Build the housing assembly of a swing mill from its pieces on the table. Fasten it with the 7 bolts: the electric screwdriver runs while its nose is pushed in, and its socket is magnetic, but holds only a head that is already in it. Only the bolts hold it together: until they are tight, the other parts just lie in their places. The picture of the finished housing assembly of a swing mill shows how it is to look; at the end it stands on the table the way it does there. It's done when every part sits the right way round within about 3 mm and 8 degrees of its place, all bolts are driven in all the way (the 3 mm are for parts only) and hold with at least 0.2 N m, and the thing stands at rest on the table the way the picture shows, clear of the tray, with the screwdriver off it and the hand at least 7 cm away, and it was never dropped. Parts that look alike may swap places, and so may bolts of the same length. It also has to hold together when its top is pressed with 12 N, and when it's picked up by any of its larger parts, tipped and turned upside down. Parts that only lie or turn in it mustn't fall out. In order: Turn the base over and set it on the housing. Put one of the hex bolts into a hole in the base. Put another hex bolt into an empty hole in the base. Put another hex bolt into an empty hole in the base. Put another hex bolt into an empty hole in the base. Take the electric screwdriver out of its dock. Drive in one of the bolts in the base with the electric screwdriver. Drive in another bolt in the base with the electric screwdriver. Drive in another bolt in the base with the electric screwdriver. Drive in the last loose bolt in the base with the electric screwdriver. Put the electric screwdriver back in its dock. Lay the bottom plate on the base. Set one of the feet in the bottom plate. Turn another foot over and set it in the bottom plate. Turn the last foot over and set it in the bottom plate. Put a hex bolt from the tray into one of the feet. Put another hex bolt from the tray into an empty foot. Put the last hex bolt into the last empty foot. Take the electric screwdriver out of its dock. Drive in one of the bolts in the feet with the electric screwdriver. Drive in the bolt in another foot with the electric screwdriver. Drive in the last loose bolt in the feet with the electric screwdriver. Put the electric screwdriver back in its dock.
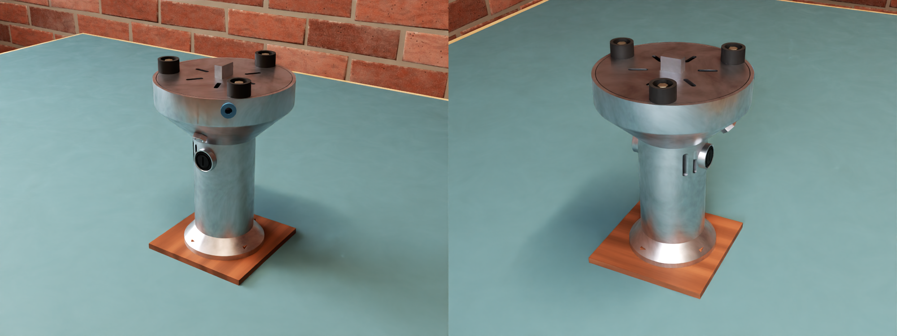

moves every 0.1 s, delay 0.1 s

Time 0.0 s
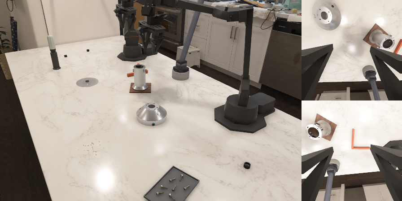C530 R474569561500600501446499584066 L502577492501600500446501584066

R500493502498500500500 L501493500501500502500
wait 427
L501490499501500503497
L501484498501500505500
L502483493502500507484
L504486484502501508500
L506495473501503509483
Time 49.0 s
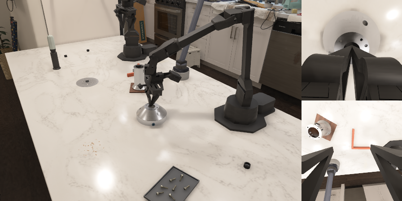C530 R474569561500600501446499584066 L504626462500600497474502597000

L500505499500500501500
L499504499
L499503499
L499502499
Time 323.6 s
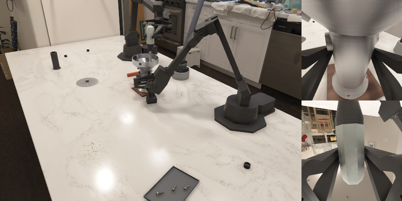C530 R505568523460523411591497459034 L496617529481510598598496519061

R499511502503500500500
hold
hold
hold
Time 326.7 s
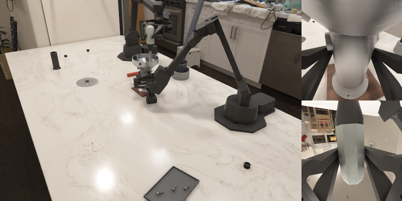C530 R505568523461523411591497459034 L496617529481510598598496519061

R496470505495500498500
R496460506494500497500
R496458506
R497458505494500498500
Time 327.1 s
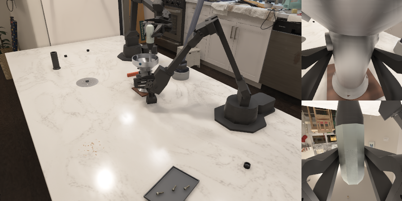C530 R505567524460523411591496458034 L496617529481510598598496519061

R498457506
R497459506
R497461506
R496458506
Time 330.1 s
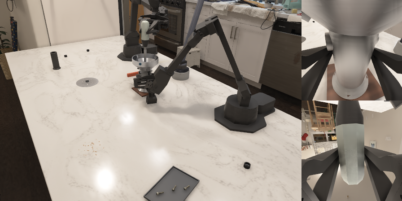C530 R499560515459521412590498457034 L496617529481510598598496519061

hold
hold
hold
hold
hold
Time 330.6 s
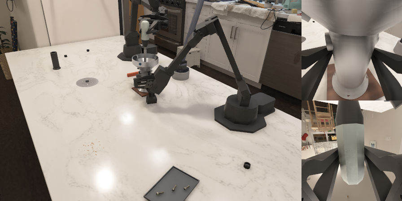C530 R499560515459521412590498457034 L496617529481510598598496519061

hold
hold
hold
hold
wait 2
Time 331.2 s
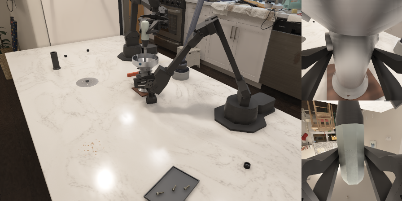C530 R499560515459521412590498457034 L496617529481510598598496519061

hold
hold
hold
hold
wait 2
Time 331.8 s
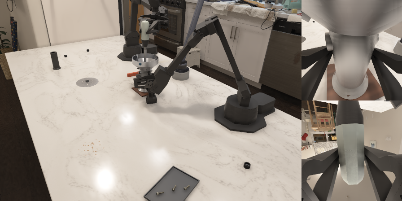C530 R499560515459521412590498457034 L496617529481510598598496519061

hold
hold
hold
hold
hold
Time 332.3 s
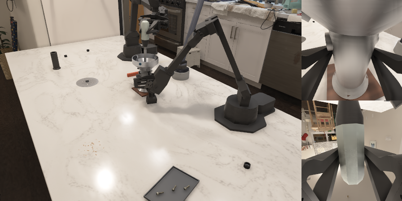C530 R499560515459521411590498457034 L496617529481510598598496519061

hold
hold
hold
hold
hold
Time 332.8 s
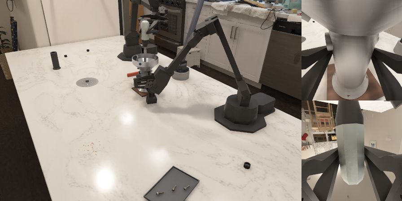C530 R499560515459521411590498457034 L496617529481510598598496519061

hold
hold
hold
hold
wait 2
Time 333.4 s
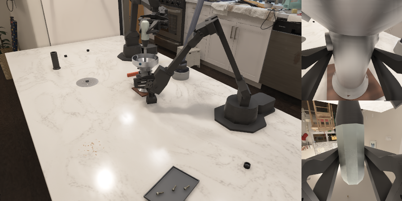C530 R499560515459521411590498457034 L496617529481510598598496519061

hold
hold
hold
hold
hold
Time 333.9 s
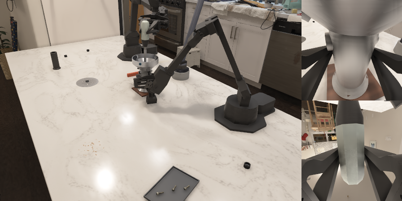C530 R499560515459521411590497457034 L496617529481510598598496519061

hold
hold
hold
hold
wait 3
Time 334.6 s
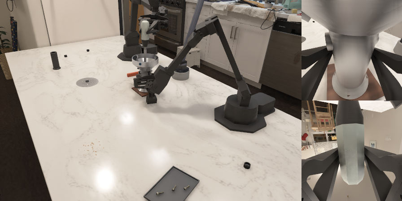C530 R499560515459521411590497457034 L496617529481510598598496519061

R498485503497500499500
R498487505498499498500
R498489506
R499490505499498498500
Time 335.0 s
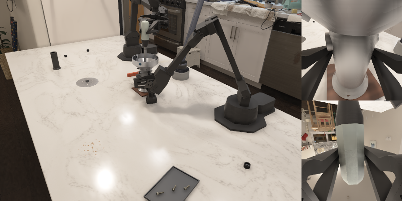C530 R499561515459522412590497457034 L496617529481510598598496519061

R498487505
R498484505497499499500
R497484505
R497483504
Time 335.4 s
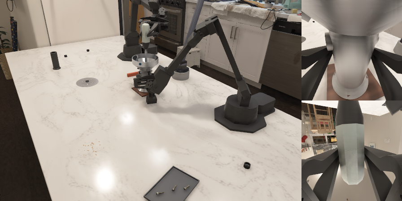C530 R500564515460524412591498458034 L496617529481510598598496519061

R498483504
R498484504496499500500
hold
R498484504496499500500
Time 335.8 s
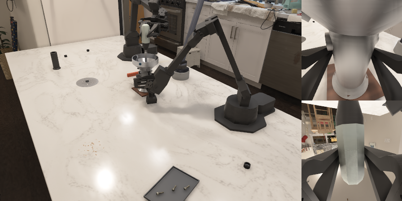C530 R500564515460524411591497458034 L496617529481510598598496519061

R498484504496499500500
hold
hold
R497483504
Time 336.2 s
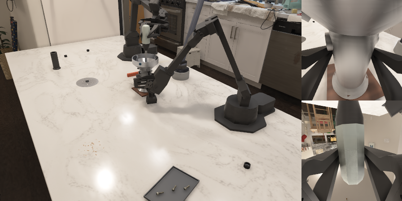C530 R500565516460523411591498459034 L496617529481510598598496519061

R496481504497500498500
R496479504496501497500
R496481503497501497500
R496484502
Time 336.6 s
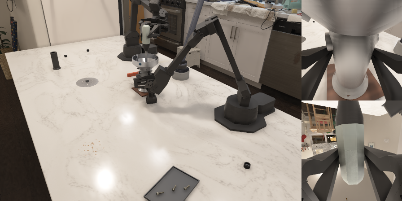C530 R500565516461524411591498459034 L496617529481510598598496519061

R497490502499501498500
R498497502500500499500
R498502502501500499500
R499505502
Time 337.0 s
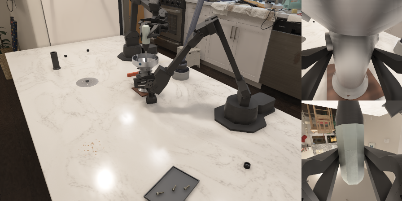C530 R500565516460524411591498459034 L496617529481510598598496519061

R499508502502500500500
R500509502
R500509502
hold
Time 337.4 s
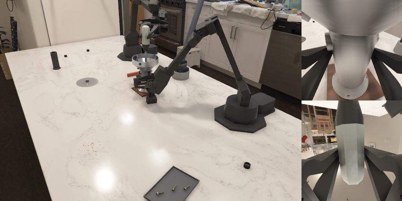C530 R500566516460524411591497458034 L496617529481510598598496519061

hold
R500508502
hold
hold
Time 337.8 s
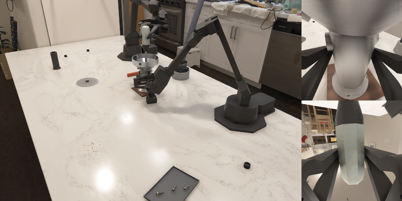C530 R500566516460524411591497458034 L496617529481510598598496519061

hold
hold
hold
hold
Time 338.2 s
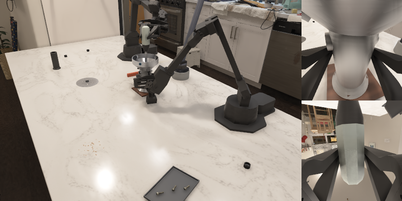C530 R500567516460524411591497458034 L496617529481510598598496519061

hold
hold
hold
hold
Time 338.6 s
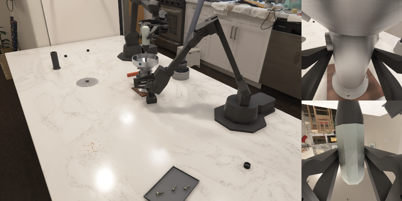C530 R500567516460524411591497458034 L496617529481510598598496519061

hold
hold
hold
hold
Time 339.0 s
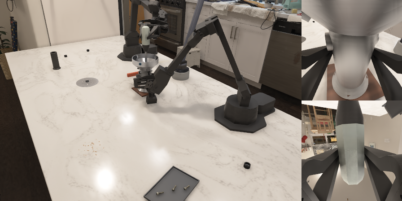C530 R500567516460524411591497458034 L496617529481510598598496519061

hold
hold
hold
hold
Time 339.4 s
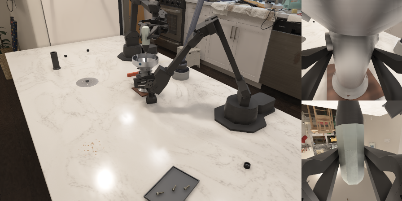C530 R500567516460524411591497458034 L496617529481510598598496519061

hold
hold
hold
hold
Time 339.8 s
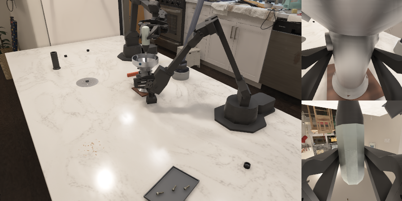C530 R500567516460524411591497458034 L496617529481510598598496519061

hold
hold
hold
hold
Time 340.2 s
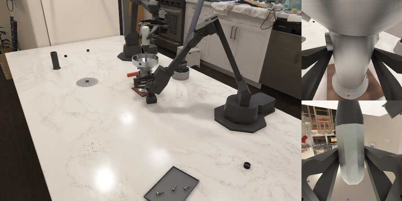C530 R500567516460524411591497458034 L496617529481510598598496519061

hold
hold
hold
hold
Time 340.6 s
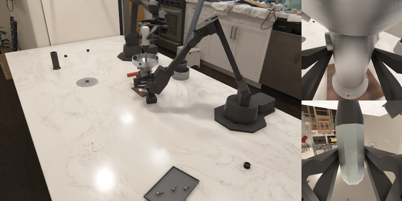C530 R500567516460524412591497458034 L496617529481510598598496519061

hold
R501508502
R501509502
hold
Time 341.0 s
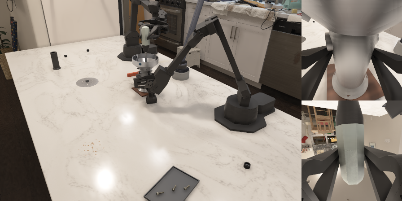C530 R500567516460524412591496458034 L496617529481510598598496519061

R501508501503499501500
hold
hold
R501508501
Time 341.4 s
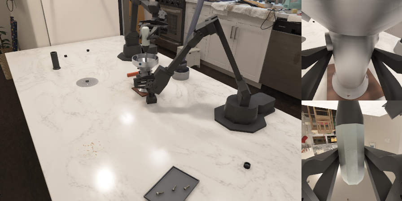C530 R500568516460524411591496458034 L496617529481510598598496519061

hold
hold
R500508502
hold
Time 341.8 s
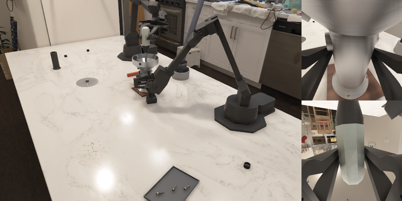C530 R500568516461524411591497459034 L496617529481510598598496519061

R500509502
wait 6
R501509502
hold
hold
hold
hold
R501509502
hold
R501510502
hold
hold
hold
hold
hold
R500510501
hold
R500511501
hold
hold
hold
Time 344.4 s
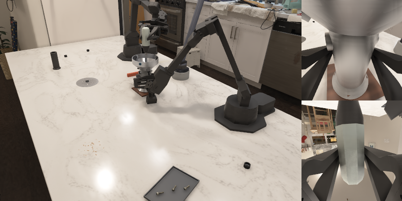C530 R500568516461524411591497459034 L496617529481510598598496519061

hold
hold
hold
hold
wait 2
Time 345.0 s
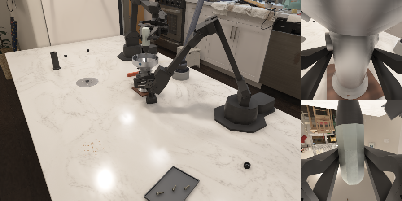C530 R500568516461524411591497459034 L496617529481510598598496519061

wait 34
R499504502501500500500
R497480504497500499500
R495460505493500497500
R494456505
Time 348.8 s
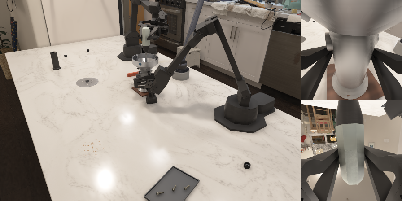C530 R500567516461523411591497459034 L496617529481510598598496519061

R495457505
R496455506493500498500
R497455506
R497457507
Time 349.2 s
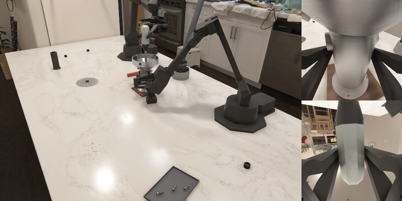C530 R500565516461524411591497459034 L496617529481510598598496519061

R497456507
R496452508
R493445510491500497500
R486436514489501496500
